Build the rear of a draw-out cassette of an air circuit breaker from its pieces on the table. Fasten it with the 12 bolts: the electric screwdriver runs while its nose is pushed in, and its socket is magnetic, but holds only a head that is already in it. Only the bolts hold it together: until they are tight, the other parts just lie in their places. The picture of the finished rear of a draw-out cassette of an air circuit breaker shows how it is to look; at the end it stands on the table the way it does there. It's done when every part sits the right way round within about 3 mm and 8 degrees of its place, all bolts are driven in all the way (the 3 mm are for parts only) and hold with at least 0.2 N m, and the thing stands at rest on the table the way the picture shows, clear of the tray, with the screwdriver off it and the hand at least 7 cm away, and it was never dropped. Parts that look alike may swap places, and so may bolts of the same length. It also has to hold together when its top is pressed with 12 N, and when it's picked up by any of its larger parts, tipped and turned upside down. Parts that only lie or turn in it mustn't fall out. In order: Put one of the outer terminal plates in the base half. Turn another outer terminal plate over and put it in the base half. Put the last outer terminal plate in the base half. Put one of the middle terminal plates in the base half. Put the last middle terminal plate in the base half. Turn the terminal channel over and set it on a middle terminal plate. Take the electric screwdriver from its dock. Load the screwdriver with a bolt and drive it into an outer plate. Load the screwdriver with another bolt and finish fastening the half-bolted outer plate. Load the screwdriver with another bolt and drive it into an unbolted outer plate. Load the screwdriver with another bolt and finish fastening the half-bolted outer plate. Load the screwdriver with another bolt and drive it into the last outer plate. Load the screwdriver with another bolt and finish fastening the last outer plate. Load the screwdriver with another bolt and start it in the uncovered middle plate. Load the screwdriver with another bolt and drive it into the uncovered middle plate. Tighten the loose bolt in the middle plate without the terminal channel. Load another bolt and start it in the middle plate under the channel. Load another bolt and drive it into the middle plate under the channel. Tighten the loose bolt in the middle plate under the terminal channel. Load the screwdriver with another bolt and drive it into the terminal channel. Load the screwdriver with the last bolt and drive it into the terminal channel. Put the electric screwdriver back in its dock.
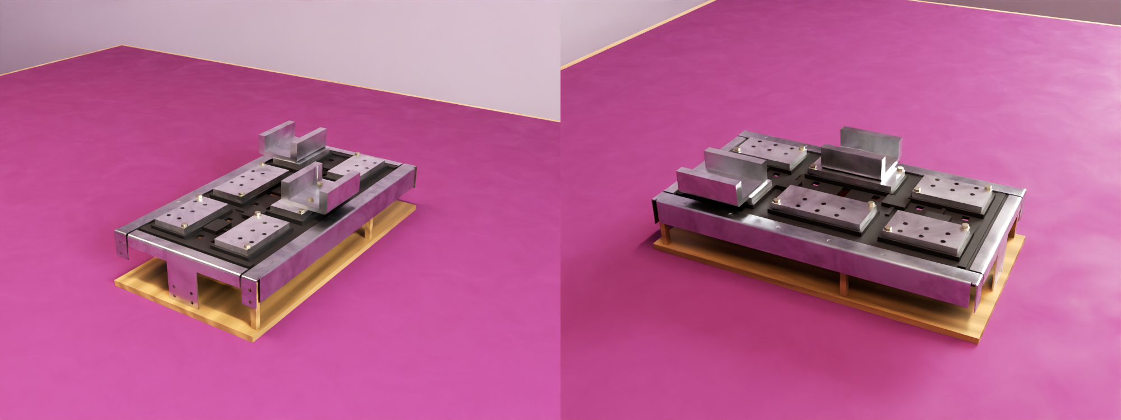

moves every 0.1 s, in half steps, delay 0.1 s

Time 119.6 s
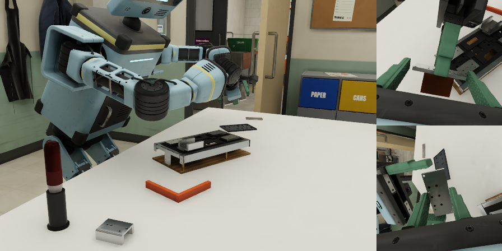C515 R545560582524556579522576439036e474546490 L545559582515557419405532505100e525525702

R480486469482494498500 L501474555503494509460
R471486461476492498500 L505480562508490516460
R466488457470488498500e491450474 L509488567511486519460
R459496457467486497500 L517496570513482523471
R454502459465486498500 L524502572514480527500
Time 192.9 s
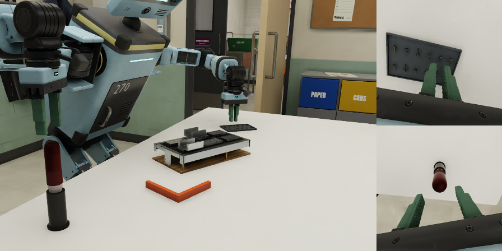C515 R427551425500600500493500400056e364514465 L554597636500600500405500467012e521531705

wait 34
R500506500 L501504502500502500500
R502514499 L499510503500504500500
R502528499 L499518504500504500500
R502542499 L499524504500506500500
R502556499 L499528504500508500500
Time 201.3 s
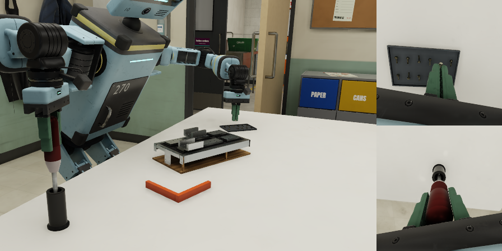C515 R428559424500600500494500400034e363514466 L556594634497600492401495483002e521530706

R527438527504500499500 L536458470475524507500
R541450543506500498500 L542462468474524505500
R554464557508500497500 L542464464473524503500
R565478568509500497500 L542464462473524503500
R571486574511500494500 L540464458473524503500
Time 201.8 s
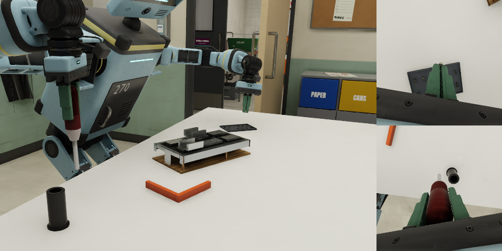C515 R438545436502600505494505400034e369516462 L566583626488595470401490508002e524529703

R574488576511500494500 L538464457473522501500
R574486577511500496500 L535464456472522499500
R575484579509500497500 L530462453472522499500
R574484577509500495500e562512478 L522462454474520499500
R572486576511500494500 L512460457476516498500
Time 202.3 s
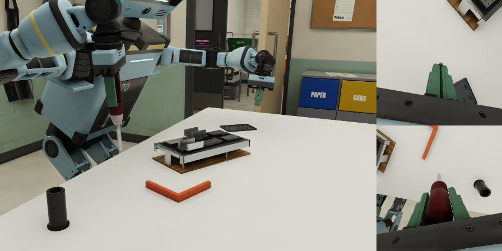C515 R458542457506599514494514401034e383520456 L576573614479584451405494531002e530531693

R570490577511500494500 L504464464482512498500
R571492579511500496500e572510487 L498472471489508500500
R573490578511500494500 L497478480494504500500
R574488577511500494500 L498488488496502499500
R574490577509500497500e586508497 L497498497
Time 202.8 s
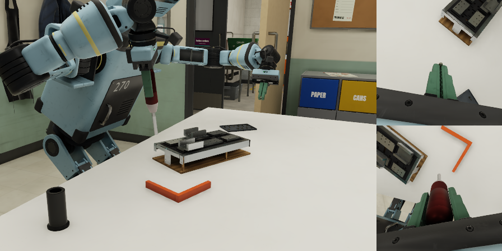C515 R477539478510597523495524403034e403523452 L577565606475578443408500540002e532529688

R574488577509500497500
R573488578511500494500
R573488578511500494500
R572492576511500494500
R571494574511500494500
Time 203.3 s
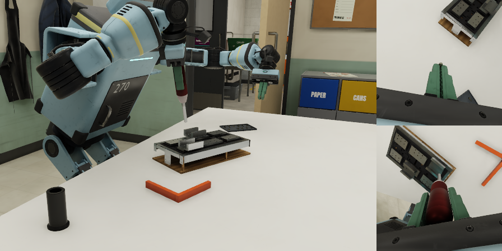C515 R497537500513594532496533406034e427525454 L577564605475578442408500540002e533530688

R571494574509500495500e575498524
R574490576509500495500
R574488576511500494500 L500500500
R572490576511500494500
R572492576511500494500
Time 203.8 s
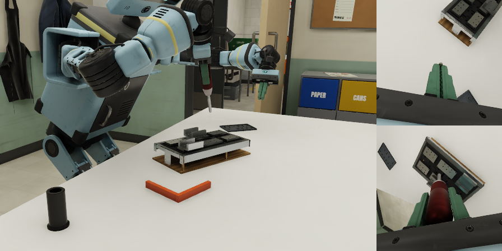C515 R516535521517590540498541409034e448525462 L577564605475578442408500540002e532530688

R572494576511500494500
R572496576509502495500
R570494577509502495500
R571494579511500494500
R574496577511500494500
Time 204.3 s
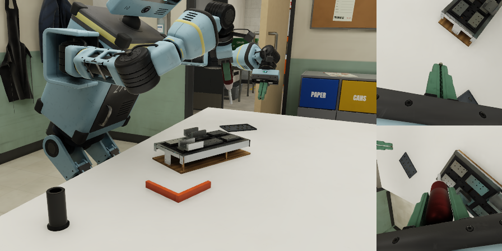C515 R535534543521585548499549413034e467524476 L577564605475578442408500540002e533530688

R574498577511500494500
R573498580511500494500
R571498581511500494500
R571500579511502494500
R565504575509502495500
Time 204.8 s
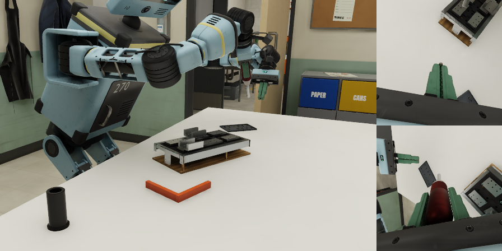C515 R554534566523579556501558418034e481523495 L577564605475578442408500540002e533530688

R558506568509500495500
R547510555507500495500
R535512545505500496500
R523510528503500497500
R509508514
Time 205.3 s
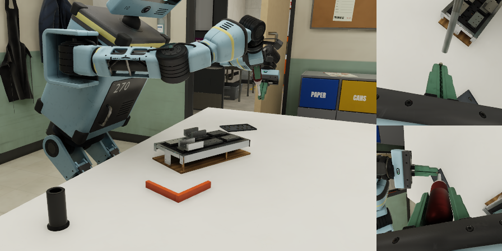C515 R567537582526575561503562422034e488522513 L577564606475578442408500540002e533530688

R503504503
L500498500
R499498498
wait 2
R500498500502500499500
hold
